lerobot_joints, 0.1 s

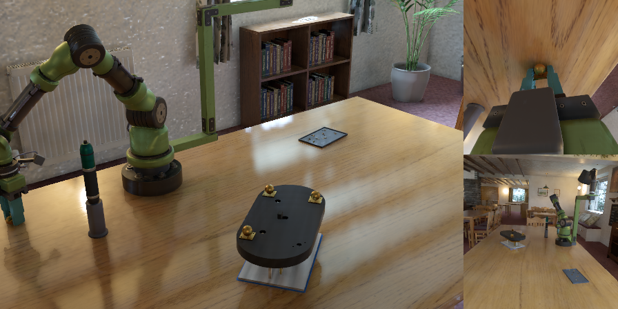R joints 55 40 -47 115 29 52 -68, -22 -379 14, -1 1 -100, -96 -30 1, 27. Camera 1268 -612 718, -74 52 -42, 58 81 -2
{"j1.pos": 54.9, "j2.pos": 40.3, "j3.pos": -47.3, "j4.pos": 114.6, "j5.pos": 28.8, "j6.pos": 51.8, "j7.pos": -68.0, "grip.pos": 29}

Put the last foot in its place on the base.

{"j1.pos": 54.6, "j2.pos": 39.9, "j3.pos": -47.6, "j4.pos": 114.5, "j5.pos": 28.2, "j6.pos": 52.2, "j7.pos": -67.8, "grip.pos": 0}
